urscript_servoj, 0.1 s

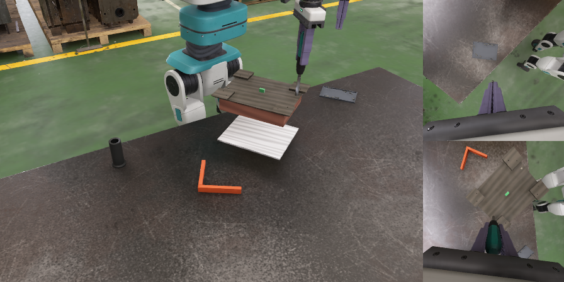R joints 113 10 -114 54 -60 88 161, 582 -101 316, 0 0 -100, -85 52 0, 27. L joints 69 73 -55 110 -91 106 -15, 399 390 262, -1 1 -100, -76 -65 0, 2. Torso joints 401. Base. Camera 1230 -1032 802, -61 52 -59, 65 76 0
servoj([1.9674, 0.1733, -1.9981, 0.9509, -1.0531, 1.5275, 2.8046]) # right
rq_move(202) # right
servoj([1.2043, 1.2791, -0.9612, 1.9124, -1.5887, 1.8552, -0.2661]) # left
rq_move(252) # left
set_torso([0.401])
set_base([0.000, 0.000, 0.0000])

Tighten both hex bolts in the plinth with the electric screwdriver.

servoj([1.9699, 0.1743, -1.9970, 0.9510, -1.0526, 1.5295, 2.8048]) # right
rq_move(224) # right
servoj([1.2048, 1.2791, -0.9610, 1.9134, -1.5885, 1.8560, -0.2651]) # left
rq_move(255) # left
set_base([0.000, 0.000, -0.0004])
